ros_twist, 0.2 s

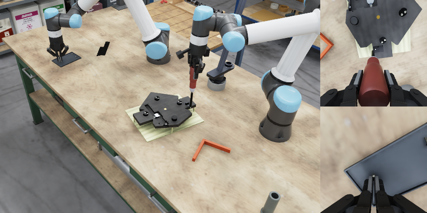R 553 -754 28, 1 2 -100, -91 42 0, 2. L 289 66 250, 6 2 -100, -37 -93 -4, 36. Camera 1241 849 1063, -53 -55 -64, -74 67 4

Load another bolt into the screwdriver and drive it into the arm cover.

right_twist: {linear: {x: 0.000, y: 0.000, z: 0.000}, angular: {x: 0.00, y: 0.00, z: 0.00}}
right_gripper: {position: 0.000}
left_twist: {linear: {x: 0.000, y: 0.002, z: 0.002}, angular: {x: 0.00, y: 0.00, z: 0.00}}
left_gripper: {position: 0.027}
